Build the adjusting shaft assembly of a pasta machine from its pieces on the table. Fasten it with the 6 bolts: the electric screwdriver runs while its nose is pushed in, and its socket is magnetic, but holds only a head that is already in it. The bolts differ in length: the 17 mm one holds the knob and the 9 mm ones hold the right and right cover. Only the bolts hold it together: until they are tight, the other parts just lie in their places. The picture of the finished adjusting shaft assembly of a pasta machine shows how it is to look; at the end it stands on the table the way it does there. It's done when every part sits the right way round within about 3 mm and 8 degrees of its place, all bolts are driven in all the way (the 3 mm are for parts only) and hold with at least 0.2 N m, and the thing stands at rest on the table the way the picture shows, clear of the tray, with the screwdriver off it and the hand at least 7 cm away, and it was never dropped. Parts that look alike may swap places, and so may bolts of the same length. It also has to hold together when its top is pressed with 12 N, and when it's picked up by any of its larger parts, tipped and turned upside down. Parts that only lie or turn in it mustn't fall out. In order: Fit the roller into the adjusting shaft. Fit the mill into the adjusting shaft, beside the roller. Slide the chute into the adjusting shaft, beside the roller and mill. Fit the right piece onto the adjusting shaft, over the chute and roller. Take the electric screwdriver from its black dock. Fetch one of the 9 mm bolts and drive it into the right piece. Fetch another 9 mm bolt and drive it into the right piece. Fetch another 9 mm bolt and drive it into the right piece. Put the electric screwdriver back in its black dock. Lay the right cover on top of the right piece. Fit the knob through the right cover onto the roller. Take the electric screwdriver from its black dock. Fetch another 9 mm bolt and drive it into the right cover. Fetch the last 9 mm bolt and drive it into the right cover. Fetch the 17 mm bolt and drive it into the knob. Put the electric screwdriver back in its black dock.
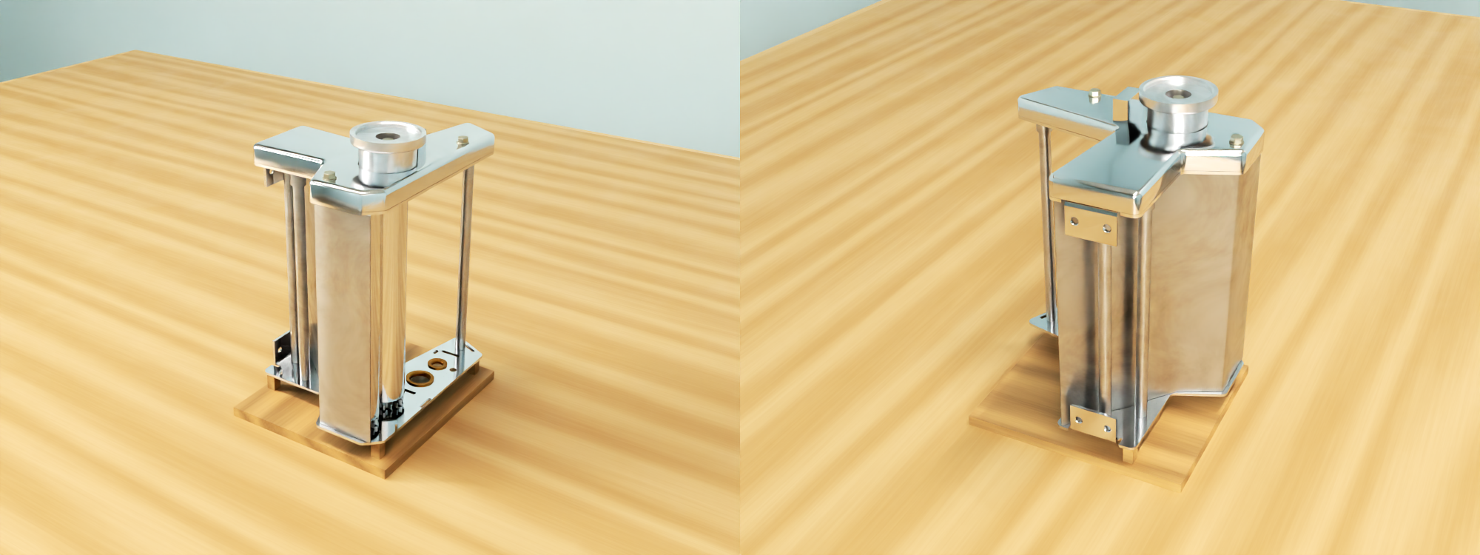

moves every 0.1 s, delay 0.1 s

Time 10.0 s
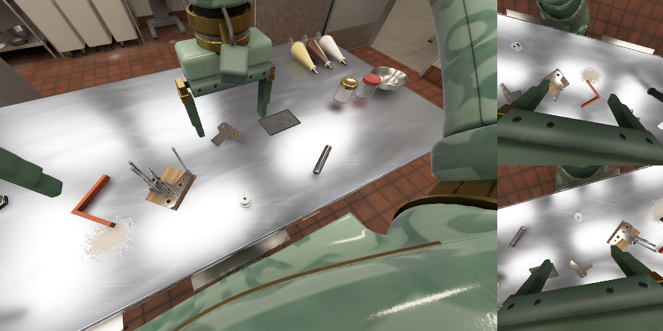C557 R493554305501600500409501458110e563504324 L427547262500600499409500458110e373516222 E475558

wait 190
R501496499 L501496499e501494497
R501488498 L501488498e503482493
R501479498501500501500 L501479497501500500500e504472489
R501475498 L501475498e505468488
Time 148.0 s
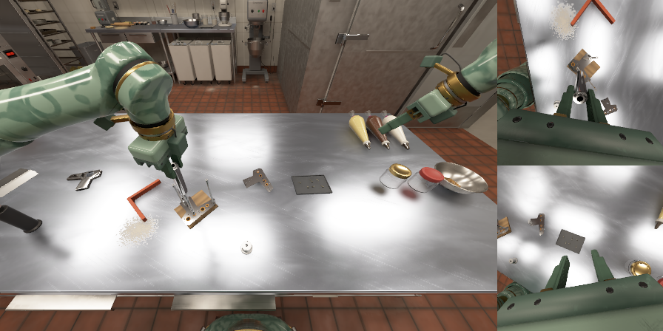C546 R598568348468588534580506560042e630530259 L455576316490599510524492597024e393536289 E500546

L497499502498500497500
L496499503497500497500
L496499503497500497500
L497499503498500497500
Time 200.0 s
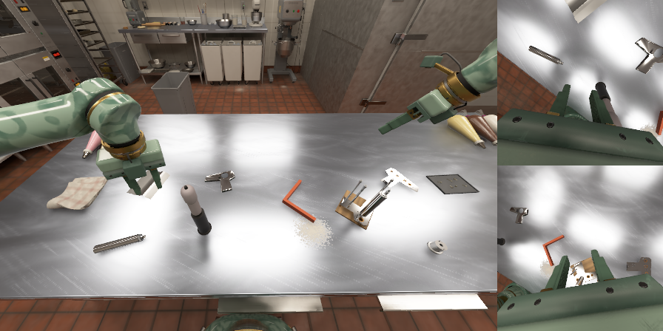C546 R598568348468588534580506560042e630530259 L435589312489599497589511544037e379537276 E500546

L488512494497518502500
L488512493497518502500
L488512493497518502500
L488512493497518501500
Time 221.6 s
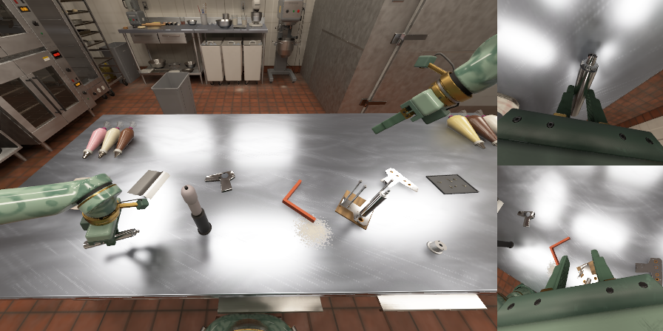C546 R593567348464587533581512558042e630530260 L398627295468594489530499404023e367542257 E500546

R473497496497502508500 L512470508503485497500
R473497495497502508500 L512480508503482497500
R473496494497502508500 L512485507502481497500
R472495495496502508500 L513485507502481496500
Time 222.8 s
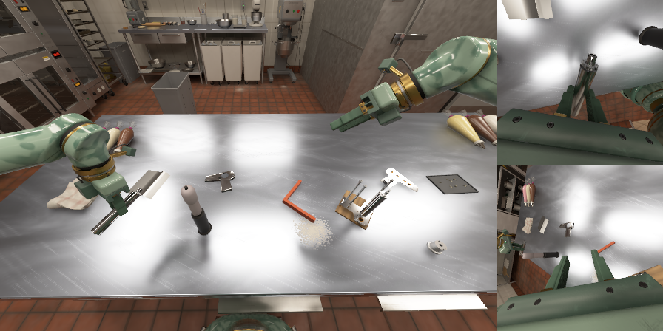C546 R560563343439575525576545547042e627533266 L413603305492598481586498450023e370538261 E500546

R474495495495501508500e495499507 L514486508499482498500e504495509
R473495495495502508500 L514485507498481497500
R472495495495502507500 L513485507498481498500
R472495495496501507500 L513485508498481498500
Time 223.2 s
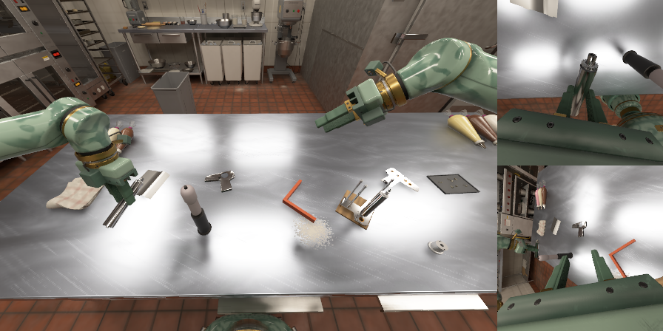C546 R547561341431569522571558541042e624532269 L419597308502598478598493479023e371536265 E500546

R473496496496501508500 L513486508497481498500
R474497496495501508500 L514486507496481498500
R474497495495501507500 L514487507496482498500
R473497495495501507500 L514486508496482499500
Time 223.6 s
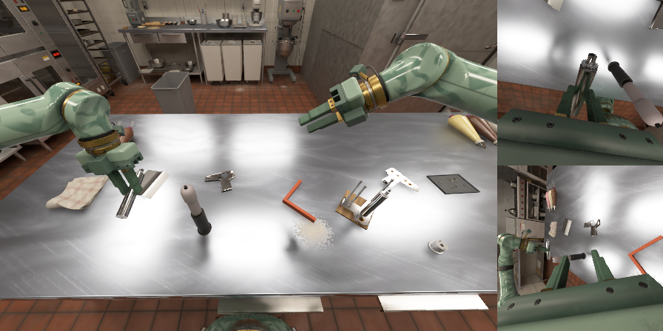C546 R535559340424563518564568536042e622534273 L425591312511596475599491508023e373536268 E500546

R473496495495501507500 L513485508496481499500
R474495495495501507500 L513484508495481499500
R474495494495500507500 L513484508495482498500
R473495494495500508500 L513485507494482498500
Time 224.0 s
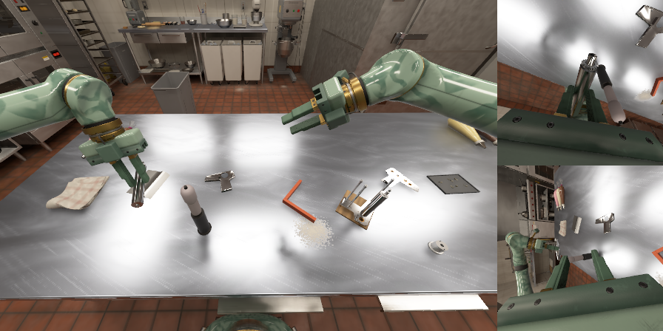C546 R523558338419556515558576529042e618536277 L430586316520594474593491536023e376535272 E500546

R473496494494500507500 L514485508494482499500
R473496495494500507500 L514485508493482499500
R474496495495501507500 L514485508493483499500
R474496495495501507500 L514486507493482499500
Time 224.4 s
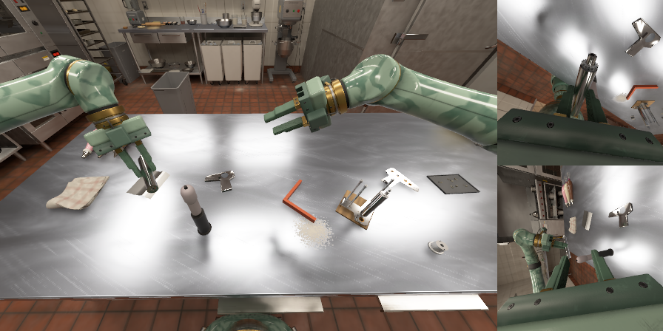C546 R512557336413548510550584522042e613538282 L436580319529591471580494560023e379535275 E500546

R474495495494500507500 L514485506492482499500
R474495495494499507500 L513485506492483499500
R473495496494500507500 L513485507492483499500
R474495496494500506500 L513486508491483500500
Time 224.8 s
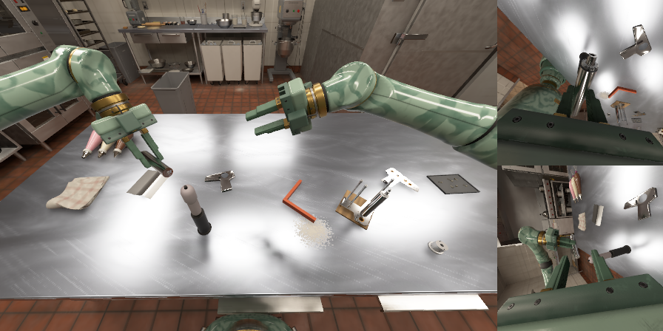C546 R502555334409541507542589516042e608541287 L441575322536588470564500577023e382535279 E500546

R474495494494500506500 L513485508490483500500
R475496494494499507500 L513484508490484499500
R478497495495499506500 L513484508490484499500
R482498497496500504500 L513485508490484500500
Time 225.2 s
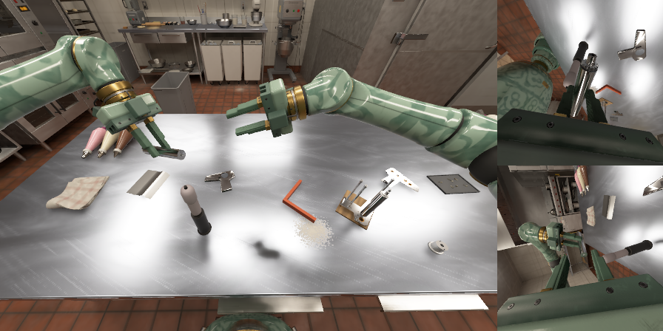C546 R490553333406533504533594507042e601544291 L446569326544584468543512590023e385535282 E500546

R484497497497500504500 L514485507490484500500
R485498497497500504500 L514484507489484499500
R489498497498500503500e493501503 L511486507490486499500
R495499498499500501500 L509489505492490500500
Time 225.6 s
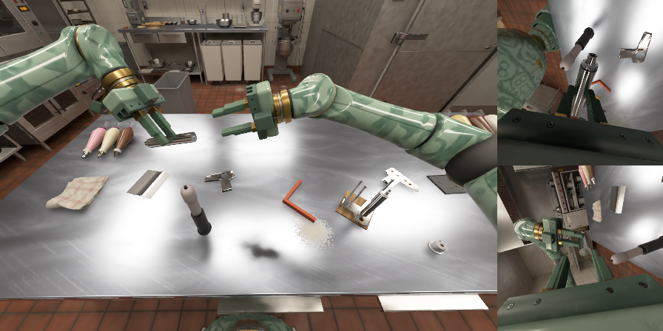C546 R482553332404527501527596502042e596547294 L452563329552579467520526594023e389535286 E500546

R500499499 L506493502495494500500
L502496500
hold
hold
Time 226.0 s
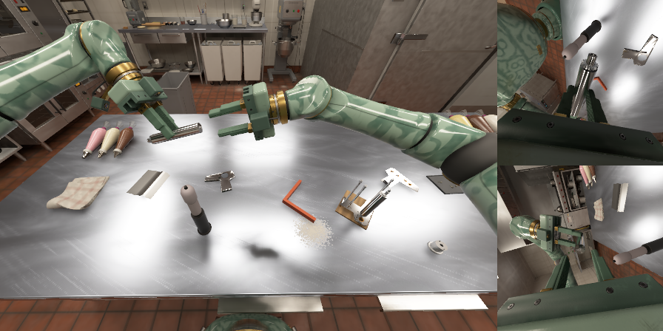C546 R480553332403525500525597500042e595547294 L455560331556576466508536593023e391535287 E500546

hold
hold
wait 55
R494500499498500500500
R485502499495501500500
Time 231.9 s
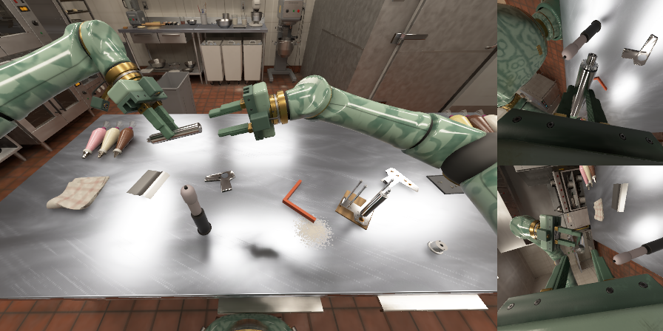C546 R480553332403525500525597500042e596547294 L455560331556576466508536593023e391535287 E500546

R480504499493501500500
R480504499495501500500
R483504499497501500500
R485503499
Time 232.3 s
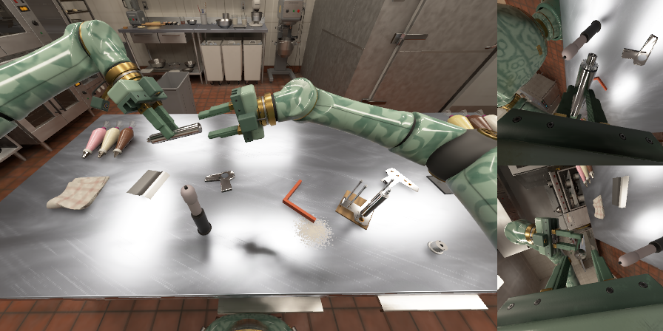C546 R474554332403525499525596493042e590547297 L455560331556576466508536593023e391535287 E500546

R486503499
R486503498
R490503499
hold
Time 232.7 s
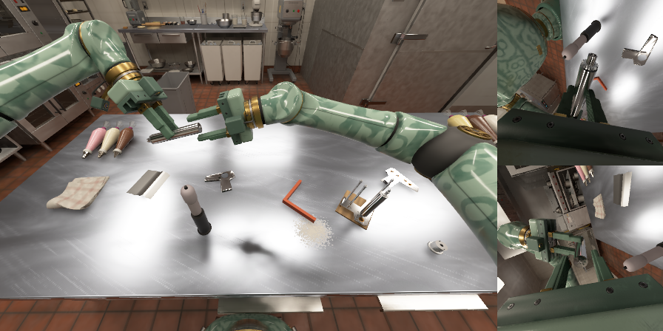C546 R467556332403525500525596491042e585547299 L455560331556576466508536593023e391535287 E500546

hold
R501499498500500500460
R500499499500500500460
R500499499500500500460
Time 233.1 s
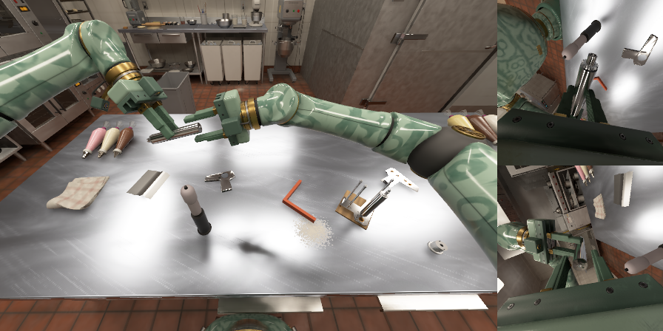C546 R466556331403525500525596491042e584547299 L455560331556576466508536593023e391535287 E500546

R500499499500500500477
hold
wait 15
L501499499500500500518
hold
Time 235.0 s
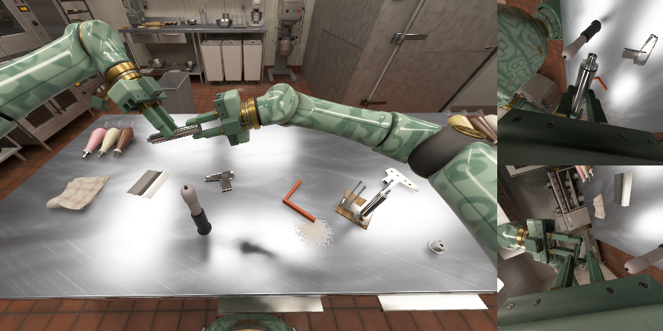C546 R466556331403525500525596491024e584547299 L455560331556576466508536593023e391535287 E500546

hold
hold
hold
L495493502
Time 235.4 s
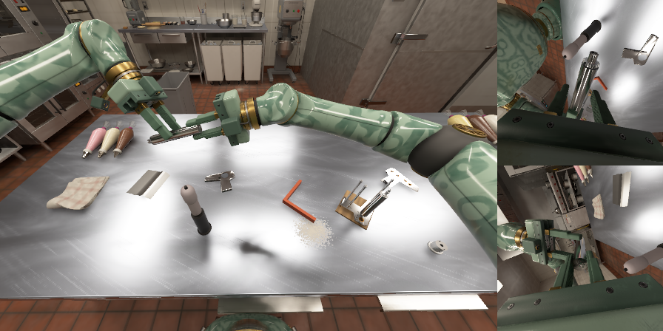C546 R466557331404526500526596491024e584546299 L455560331556576466508536593041e391535287 E500546

L489484506
L483477510
L479474511501499500500
L472481511505497502500
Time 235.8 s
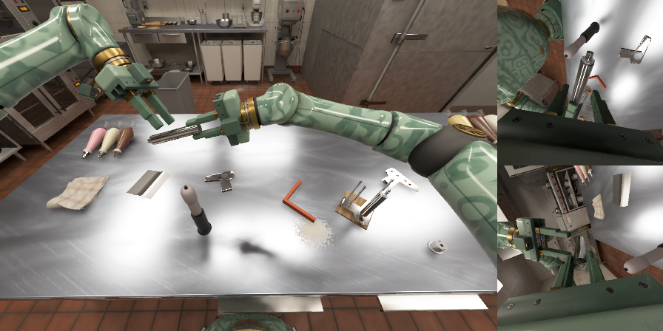C546 R466557331404526500526596491024e584546299 L450554335556575466508536593041e392531288 E500546

L465494511509495505500
R500498499 L462506510512493506500
R501498499 L461513509514492507500
R510498498499500498500 L462517508515491507500
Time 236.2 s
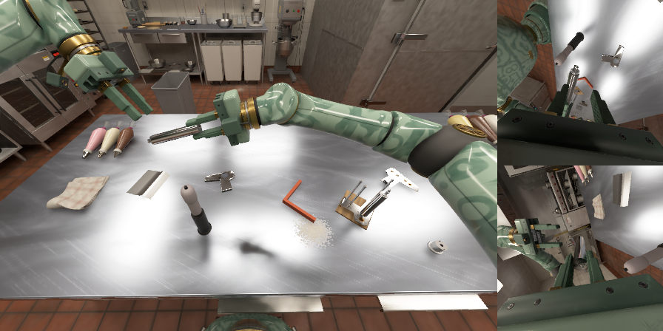C546 R466557332404526500526596491024e584547299 L435552340553583482498523597041e388527284 E500546

R523498495496501494500 L463517508515490507500
R537497493494503491500 L464516508514491507500
R548498491492503487500 L463514508515491508500
R553499491492504485500 L463515508515491507500
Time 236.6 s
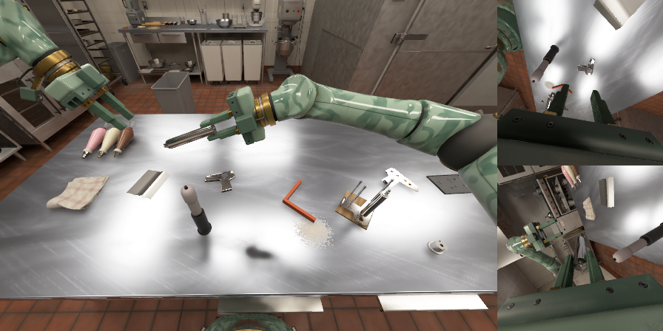C546 R477557330407537500537592484024e591540297 L420560344546589507484501599041e378531274 E500546

R554499490492505485500 L462516509515491507500
R553499489492505485500 L467515508513492506500
R554498490492505485500 L473512506510493505500
R555498491492506485500 L484507503507496503500
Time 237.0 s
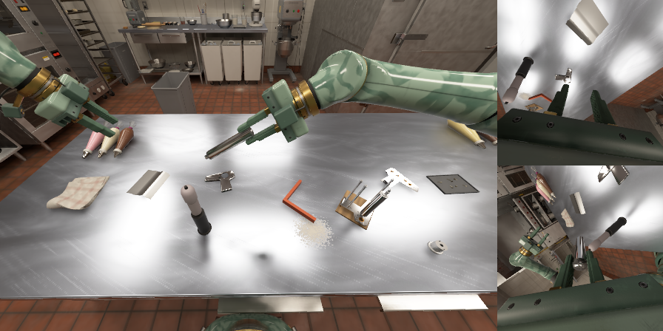C546 R500557325419558500556578471024e605528288 L405566348535589530473479594041e371536264 E500546

R556498491492507485500 L493502501503498501500
R556499490493507485500
R556499491494508485500
R556498491494508485500e518485474
